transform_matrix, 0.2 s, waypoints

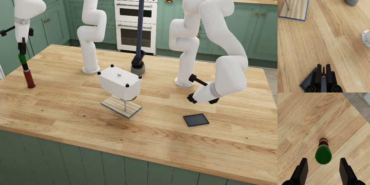R 348 -599 259, 19 -20 -96, -70 -71 0, 58. L 422 392 148, -41 -60 -69, -90 37 21, 8. Camera 1361 370 815, -79 -21 -58, -26 97 0
right matrix: 0.684 -0.703 0.194 0.348 -0.675 -0.711 -0.196 -0.599 0.276 0.003 -0.961 0.259; gripper: 0.058
left matrix: -0.129 -0.904 -0.409 0.422 -0.708 0.372 -0.600 0.392 0.694 0.212 -0.688 0.148; gripper: 0.008

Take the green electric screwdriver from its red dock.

right matrix: 0.684 -0.703 0.194 0.348 -0.675 -0.711 -0.197 -0.599 0.276 0.004 -0.961 0.260
left matrix: -0.018 -0.928 -0.371 0.421 -0.809 0.231 -0.541 0.364 0.588 0.291 -0.755 0.188; gripper: 0.006
